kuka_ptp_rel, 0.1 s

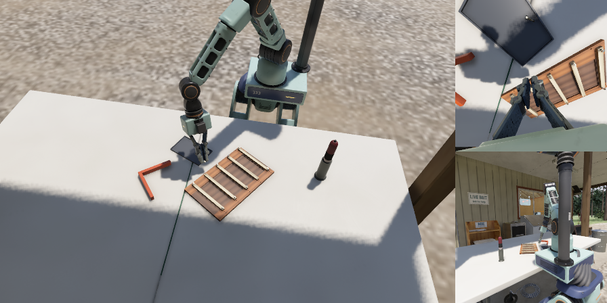R joints 26 33 -12 107 38 42 77, 481 -219 66, 24 21 -95, -61 79 2, 7. Torso joints 280. Base. Camera 1290 -49 1035, -66 -6 -75, -15 99 5

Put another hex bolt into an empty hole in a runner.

PTP_REL {A1 4.57, A2 2.01, A3 3.52, A4 -2.00, A5 1.68, A6 2.74, A7 -5.75}
